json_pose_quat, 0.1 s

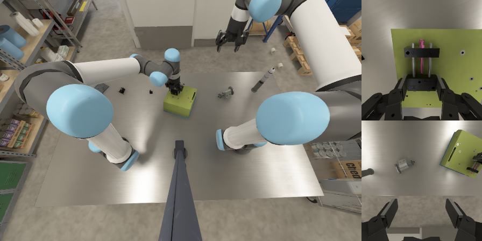R 490 -272 391, 0 0 -100, 0 100 0, 85. L 426 23 136, 0 1 -100, -35 -94 -1, 51. Camera -102 -2 840, 39 -1 -92, -3 -100 0
{"right": {"position": [0.490, -0.272, 0.391], "rotation": [0.002, 0.000, -1.000, 0.000], "gripper": 0.085}, "left": {"position": [0.426, 0.023, 0.136], "rotation": [0.003, -0.984, 0.177, -0.002], "gripper": 0.051}}

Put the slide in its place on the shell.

{"left": {"position": [0.426, 0.023, 0.139], "rotation": [0.003, -0.984, 0.177, -0.003], "gripper": 0.041}}
